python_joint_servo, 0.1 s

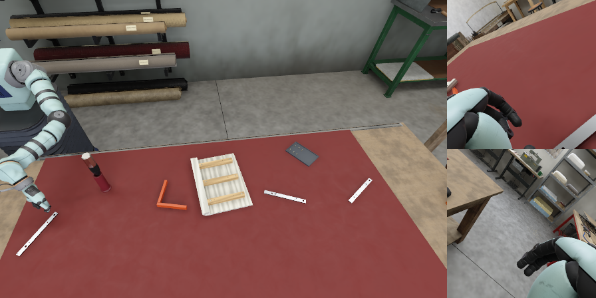R joints 78 80 -41 69 110 -82 34, 642 -444 298, 6 11 -99, 100 0 6, 58, tips 12 4 104, 18 75 105, 3 74 105. L joints 65 47 -40 67 56 -97 122, 695 370 72, 20 -6 -98, -46 -89 -4, 16, tips 14 -19 90, 14 -59 91, 5 -37 63. Torso joints 181. Base. Camera 1239 1033 981, -66 8 -75, 11 99 1
right.servo_j([1.360, 1.388, -0.718, 1.211, 1.920, -1.430, 0.586])
right.gripper.move(0.058)
right.move_thumb(0.012, 0.004, 0.104)
right.move_index(0.018, 0.075, 0.105)
right.move_middle(0.003, 0.074, 0.105)
left.servo_j([1.129, 0.825, -0.704, 1.161, 0.973, -1.697, 2.128])
left.gripper.move(0.016)
left.move_thumb(0.014, -0.019, 0.090)
left.move_index(0.014, -0.059, 0.091)
left.move_middle(0.005, -0.037, 0.063)
torso.move(0.181)
base.move(0.000, 0.000, 0.000)

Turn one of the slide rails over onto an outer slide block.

right.move_middle(0.004, 0.075, 0.105)
left.servo_j([1.116, 0.812, -0.713, 1.146, 0.950, -1.667, 2.128])
left.move_index(0.014, -0.060, 0.091)
